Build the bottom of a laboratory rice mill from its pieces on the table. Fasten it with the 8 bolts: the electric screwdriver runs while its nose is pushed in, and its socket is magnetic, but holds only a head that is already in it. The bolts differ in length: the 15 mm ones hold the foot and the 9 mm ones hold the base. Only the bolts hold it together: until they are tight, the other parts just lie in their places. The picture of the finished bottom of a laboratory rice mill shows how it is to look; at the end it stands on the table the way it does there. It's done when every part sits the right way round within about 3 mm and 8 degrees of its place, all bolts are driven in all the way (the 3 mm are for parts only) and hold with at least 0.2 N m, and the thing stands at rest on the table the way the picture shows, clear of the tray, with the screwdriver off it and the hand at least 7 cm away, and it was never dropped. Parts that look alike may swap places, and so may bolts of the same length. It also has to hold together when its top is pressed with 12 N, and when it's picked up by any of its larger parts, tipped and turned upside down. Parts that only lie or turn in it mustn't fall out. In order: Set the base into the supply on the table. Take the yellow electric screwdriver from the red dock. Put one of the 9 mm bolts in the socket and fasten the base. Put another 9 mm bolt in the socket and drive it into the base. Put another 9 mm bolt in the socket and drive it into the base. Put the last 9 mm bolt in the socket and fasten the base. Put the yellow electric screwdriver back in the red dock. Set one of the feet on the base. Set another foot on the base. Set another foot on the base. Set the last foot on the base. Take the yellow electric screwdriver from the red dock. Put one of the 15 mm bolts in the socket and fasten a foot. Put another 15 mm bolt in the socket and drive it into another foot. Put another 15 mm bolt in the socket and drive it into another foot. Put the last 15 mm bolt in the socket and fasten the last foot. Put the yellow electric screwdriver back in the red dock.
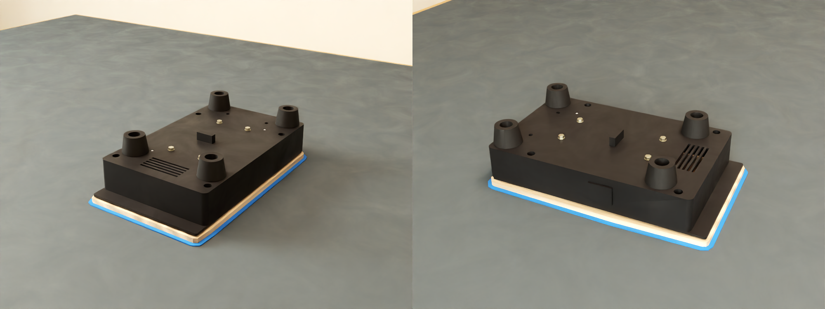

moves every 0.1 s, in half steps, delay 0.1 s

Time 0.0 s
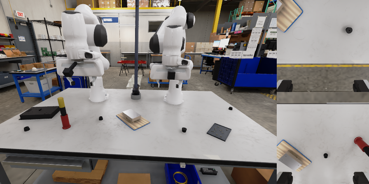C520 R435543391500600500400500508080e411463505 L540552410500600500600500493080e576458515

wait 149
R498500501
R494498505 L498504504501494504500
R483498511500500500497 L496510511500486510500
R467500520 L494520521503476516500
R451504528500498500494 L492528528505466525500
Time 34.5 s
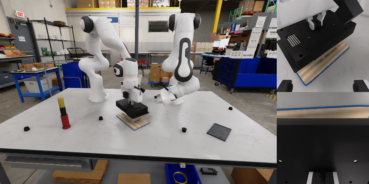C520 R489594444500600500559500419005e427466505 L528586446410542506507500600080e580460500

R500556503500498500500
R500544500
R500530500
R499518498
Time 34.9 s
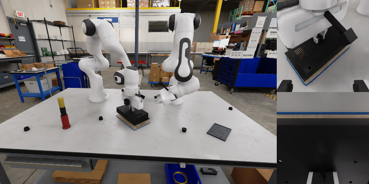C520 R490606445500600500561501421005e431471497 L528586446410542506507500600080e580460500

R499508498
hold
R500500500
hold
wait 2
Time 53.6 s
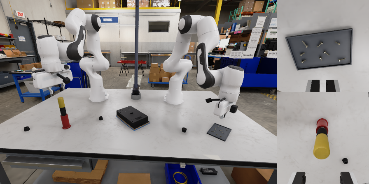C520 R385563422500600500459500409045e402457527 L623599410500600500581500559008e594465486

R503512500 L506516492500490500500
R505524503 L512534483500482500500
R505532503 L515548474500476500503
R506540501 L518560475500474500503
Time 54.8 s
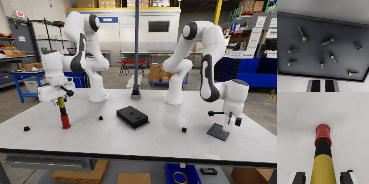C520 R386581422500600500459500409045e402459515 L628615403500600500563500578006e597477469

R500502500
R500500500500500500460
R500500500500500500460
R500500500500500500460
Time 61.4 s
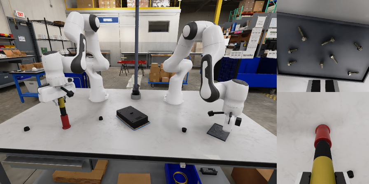C520 R386582422500600500459500409030e402459514 L628615403500600500563500578006e597476469

L498510501
L497514500500496500500
L500516500
L500514500498498501500
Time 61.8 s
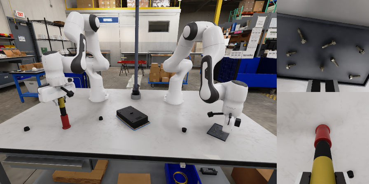C520 R386582422500600500459500409030e402459514 L628617403500600500561500579006e597478468

L502510499498498501500
L500510500500498500500
L500508500
L500506500
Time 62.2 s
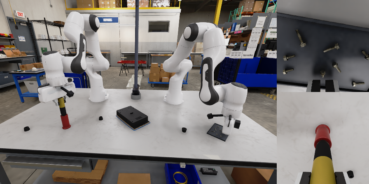C520 R386582422500600500459500409030e402459514 L628620403500600500560500580006e598479466

hold
L500502500
L500502500
hold
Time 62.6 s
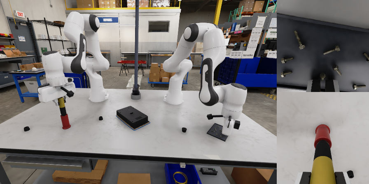C520 R386582422500600500459500409030e402459514 L628621403500600500560500580006e598480466

L501502502
L498504501
hold
L498504501
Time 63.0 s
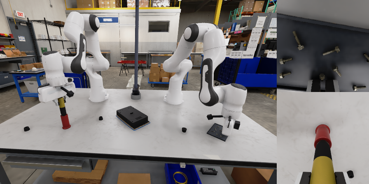C520 R386582422500600500459500409030e402459514 L628621403500600500560500580006e598480465

hold
hold
L499504498
hold
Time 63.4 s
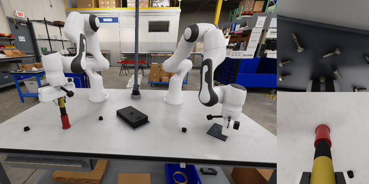C520 R386582422500600500459500409030e402459514 L628622403500600500560500580006e598480465

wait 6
L498504501
hold
L500500500
L500498500
L502498499
hold
hold
hold
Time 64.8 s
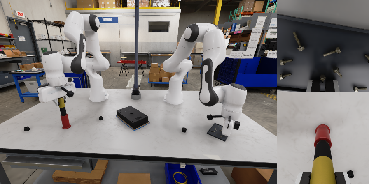C520 R386582422500600500459500409030e402459514 L628621403500600500560500580006e598480465

hold
hold
hold
hold
L500500500500500500494
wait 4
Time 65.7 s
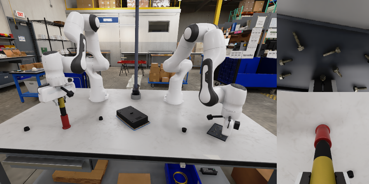C520 R386582422500600500459500409030e402459514 L628621403500600500560500580002e598480465

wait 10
R500494500 L500496500
R500486500 L500492500
R502470499 L494480499501498504500
R502452499 L489466499500496510500
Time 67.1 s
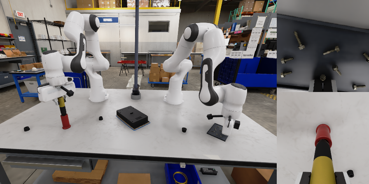C520 R386580422500600500459500409030e402459515 L628620403500600500560500580002e598480466

R502434499 L477448498500494516500
R500422497 L462440498502492522500
R500416497 L442436499505488527500
R500412500500502500500 L426438502508486535500
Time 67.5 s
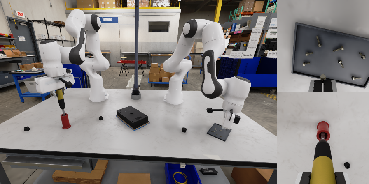C520 R386567422500600500459500409030e402458524 L622610403487599500555507583002e598474473

R510412500500504500500 L414444503508486538500
R523414494500508500500 L408454501509486539500
R545424491500512500500 L399462501509486539500
R563434492500514500500 L393468500510486541500
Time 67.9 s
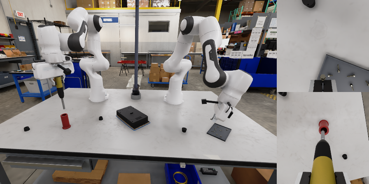C520 R390549421500600500455500411030e403457533 L603599403462593503543515589002e596468481

R579450489500516500500 L392474499512486539500
R588462484500520500500 L392482499512486539500
R597476482500522500500 L391486497512488539500
R604486484500520500500 L392490499515488540500
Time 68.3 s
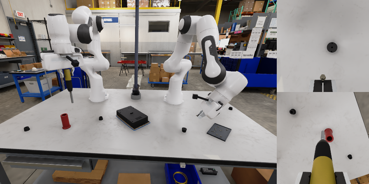C520 R407539419500600500443500418030e405457536 L581594403439579504529517594002e594467482

R606494487500520500500 L392490499515490540500
R604494491499520498500 L393490500515490540500e506516476
R604496491499520498500 L391494500516490538500
R606496487499520498500 L391500500516490538500
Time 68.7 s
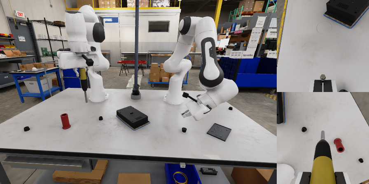C520 R429538416500600500430500428030e407457532 L558591403419559506517513598002e594470478

R607500484500520500500 L391504500516492538500
R604500484500520500500 L396506500515494537500
R603502487500520500500 L408510501514494533500
R605502488499522498500 L425512500513496528500
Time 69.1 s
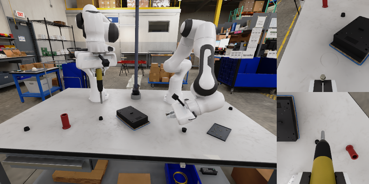C520 R451538413499600500420499440030e411458524 L536592403407535507510506599002e595476470

R603504487499522498500 L446510501511496519500
R602506485500520497500 L464508501507498512500
R602506485500520497500 L481504503
R603506487500520500500 L494504502501500504500
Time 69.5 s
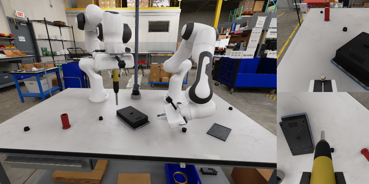C520 R473539410500600500411500454030e415460514 L526593403403523508508500600002e595482463

R605506488500520500500
R606510487499520498500 L500502500500500500500
R607510484499520498500
R604510484499520498500 L500500500
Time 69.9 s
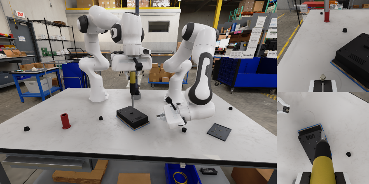C520 R495541407500600500405500469030e422465503 L526594403403522507508500600002e595482462

R601510484499520498500
R598510484499520498500
R587512485500518500500
R572510487500514500500
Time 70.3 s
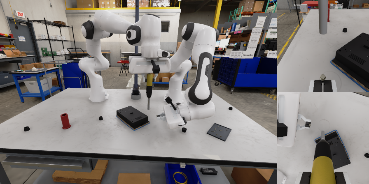C520 R516543404500600500401500484030e432475491 L526594403403522507508500600002e595482462

R552506491499510498500
R534504498499506498500
R518502500
hold
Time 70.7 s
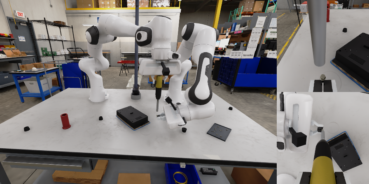C520 R526545403500600500400500490030e439482486 L526594403403522507508500600002e595482462

hold
hold
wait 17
R497504503
R495510504
